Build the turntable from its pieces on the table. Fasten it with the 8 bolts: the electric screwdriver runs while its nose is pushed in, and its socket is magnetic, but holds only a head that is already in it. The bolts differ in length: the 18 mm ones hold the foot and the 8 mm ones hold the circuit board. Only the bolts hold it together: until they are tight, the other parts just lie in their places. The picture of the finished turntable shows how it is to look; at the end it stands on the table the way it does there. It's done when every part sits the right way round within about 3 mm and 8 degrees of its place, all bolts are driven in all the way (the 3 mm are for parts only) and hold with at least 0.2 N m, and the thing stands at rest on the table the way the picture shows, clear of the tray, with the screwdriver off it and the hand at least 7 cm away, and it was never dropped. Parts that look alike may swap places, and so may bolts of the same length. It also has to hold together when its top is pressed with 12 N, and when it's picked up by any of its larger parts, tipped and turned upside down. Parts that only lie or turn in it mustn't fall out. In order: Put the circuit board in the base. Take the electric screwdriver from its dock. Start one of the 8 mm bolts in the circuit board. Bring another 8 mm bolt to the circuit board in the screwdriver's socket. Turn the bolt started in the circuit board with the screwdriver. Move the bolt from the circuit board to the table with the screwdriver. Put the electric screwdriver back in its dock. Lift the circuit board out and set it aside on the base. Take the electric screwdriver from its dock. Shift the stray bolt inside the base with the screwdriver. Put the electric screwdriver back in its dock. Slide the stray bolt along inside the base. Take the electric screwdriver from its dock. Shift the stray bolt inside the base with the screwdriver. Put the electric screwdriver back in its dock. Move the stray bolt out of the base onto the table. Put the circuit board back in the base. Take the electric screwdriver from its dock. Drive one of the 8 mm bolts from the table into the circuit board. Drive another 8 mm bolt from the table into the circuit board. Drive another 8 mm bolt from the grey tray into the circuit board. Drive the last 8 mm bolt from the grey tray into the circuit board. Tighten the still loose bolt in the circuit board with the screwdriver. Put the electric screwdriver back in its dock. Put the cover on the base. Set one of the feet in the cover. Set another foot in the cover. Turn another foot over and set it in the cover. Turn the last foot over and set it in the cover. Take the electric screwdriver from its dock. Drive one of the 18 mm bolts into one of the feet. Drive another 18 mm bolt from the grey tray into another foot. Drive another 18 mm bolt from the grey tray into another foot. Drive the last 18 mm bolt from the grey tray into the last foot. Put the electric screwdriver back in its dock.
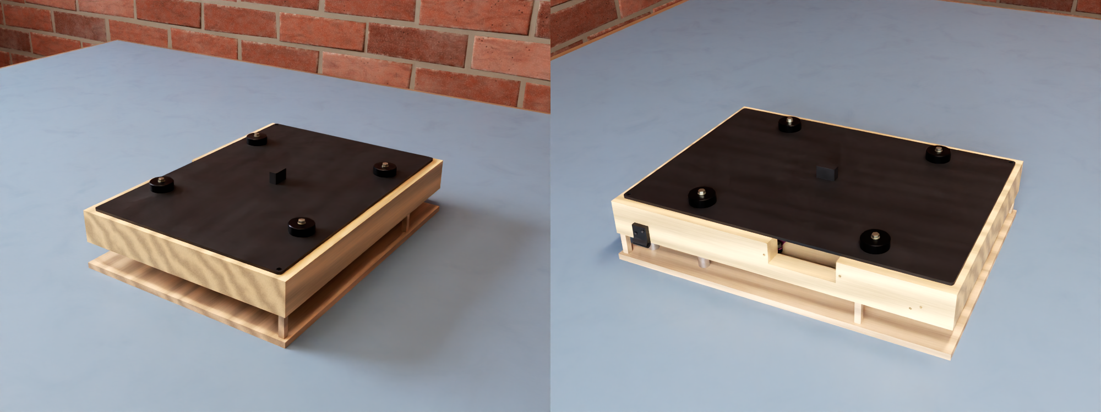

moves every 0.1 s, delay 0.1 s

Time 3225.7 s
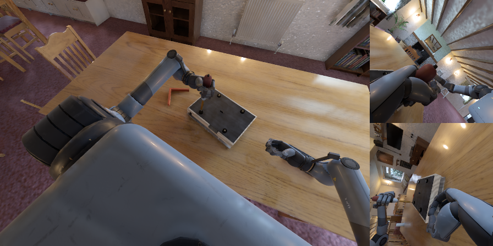C562 R590634291401491508503552586000t517539607i524550609m506544572r487541565e603592189 L523595328510498401401501490000t537442605i524463570m506464570r488468564e434605307 E535562

Li500491486m501492489r500490491
Li500491486m501492489r500490491
Li500491486m501492489r500490491
Li500491486m501492489r500490491
Li500491486m501492489r500490491
Li500491486m501492489r500490491
Li500491486m501492489r500490491
Li500491486m501492489r500490491
Li500491486m501492489r500490491
Li500491486m501492489r500490491
Li500491486m501492489r500490491
Li500491486m501492489r500490491
Li500491486m501492489r500490491
Li500491486m501492489r500490491
Li500491486m501492489r500490491
Li500491486m501492489r500490491
Li500491486m501492489r500490491
Li500491486m501492489r500490491
Li500491486m501492489r500490491
Li500491486m501492489r500490491
Li500491486m502492489r500490491
Li500491486m502492489r500490491
Li500491486m502492489r500490491
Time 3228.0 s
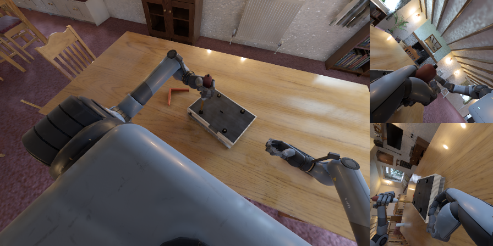C562 R590634291401491508503552586000t517539607i524550609m506544572r487541565e603592189 L523595328510498401401501490000t537442605i524463570m506464570r488468564e434605307 E535562

Li500491486m502492489r500490491
Li500491486m502492489r500490491
Li500491486m502492489r500490491
Li500491486m502492489r500490491
Li500491486m502492489r500490491
Li500491486m502492489r500490491
Li500491486m502492489r500490491
Li500491486m502492489r500490491
Li500491486m502492489r500490491
Li500491486m502492489r500490491
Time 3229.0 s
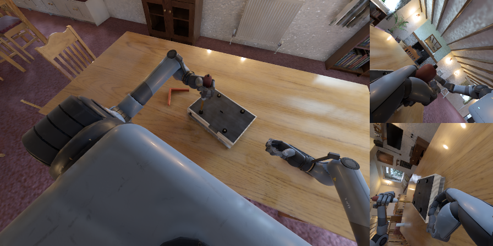C562 R590634291401491508503552586000t517539607i524550609m506544572r487541565e603592189 L523595328510498401401501490000t537442605i524463570m506464570r488468564e434605307 E535562

Li500491486m502492489r500490491
Li500491486m502492489r500490491
Li500491486m502492489r500490491
Li500491486m502492489r500490491
L500500499i500491486m502492489r500490491
Li500491486m502492489r500490491
L501501499i500491486m502492489r500490491
L501501499i500491486m502492489r500490491
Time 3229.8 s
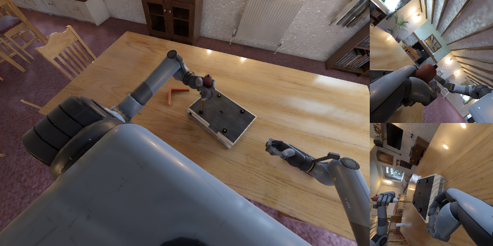C562 R590634291401491508503552586000t517539607i524550609m506544572r487541565e603592189 L523595328510498401401501490000t537442605i524463570m506464570r488468564e434605307 E535562

Li500491486m502492489r500490491
Li500491486m502492489r500490491
Li500491486m502492489r500490491
Li500491486m502492489r500490491
Li500491486m502492489r500490491
Li500491486m502492489r500490491
Li500491486m502492489r500490491
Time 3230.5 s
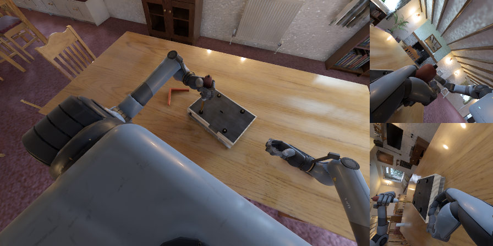C562 R590634291401491508503552586000t517539607i524550609m506544572r487541565e603592189 L523596328510498401401501490000t537442605i524463570m506464570r488468564e434605307 E535562

Li500491486m502492489r500490491
Li500491486m502492489r500490491
Li500491486m502492489r500490491
Li500491486m502492489r500490491
Li500491486m502492489r500490491
Li500491486m502492489r500490491
Li500491486m502492489r500490491
Li500491486m502492489r500490491
Li500491486m502492489r500490491
Li500491486m502492489r500490491
Li500491486m502492489r500490491
Li500491486m502492489r500490491
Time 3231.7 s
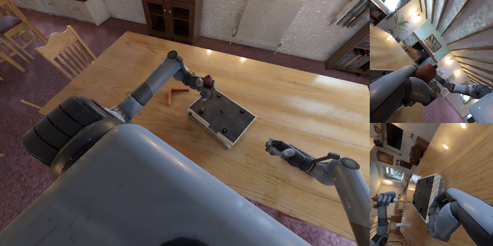C562 R590634291401491508503552586000t517539607i524550609m506544572r487541565e603592189 L523596328510498401401501490000t537442605i524463570m506464570r488468564e434605307 E535562

Li500491486m502492489r500490491
Li500491486m502492489r500490491
Li500491486m502492489r500490491
Li500491486m502492489r500490491
Li500491486m502492489r500490491
Li500491486m502492489r500490491
Li500491486m502492489r500490491
Li500491486m502492489r500490491
Li500491486m502492489r500490491
Li500491486m502492489r500490491
Li500491486m502492489r500490491
Li500491486m502492489r500490491
Li500491486m502492489r500490491
Li500491486m502492489r500490491
Li500491486m502492489r500490491
Li500491486m502492489r500490491
Li500491486m502492489r500490491
Li500491486m502492489r500490491
Li500491486m502492489r500490491
Li500491486m502492489r500490491
Li500491486m502492489r500490491
Li500491486m502492489r500490491
Li500491486m502492489r500490491
Li500491486m502492489r500490491
Li500491486m502492489r500490491
Li500491486m502492489r500490491
L500500500i500491486m502492489r500490491
L499501500i500491486m502492489r500490491
L499502500i500491486m502492489r500490491
Li500491486m502492489r500490491
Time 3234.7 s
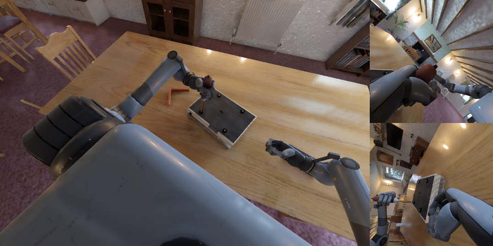C562 R590634291401491508503552586000t517539607i524550609m506544572r487541565e603592189 L523596328510498401401501490000t537442605i524463570m506464570r488468564e434605307 E535562

Li500491486m502492489r500490491
Li500491486m502492489r500490491
Li500491486m502492489r500490491
L500499499i500491486m502492489r500490491
Li500491486m502492489r500490491
Li500491486m502492489r500490491
L500499500i500491486m502492489r500490491
Li500491486m502492489r500490491
Li500491486m502492489r500490491
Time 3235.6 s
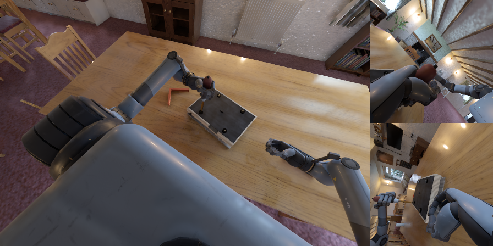C562 R590634291401491508503552586000t517539607i524550609m506544572r487541565e603592189 L523596328510498401401501490000t537442605i524463570m506464570r488468564e434605307 E535562

Li500491486m502492489r500490491
Li500491486m502492489r500490491
Li500491486m502492489r500490491
Li500491486m502492489r500490491
Li500491486m502492489r500490491
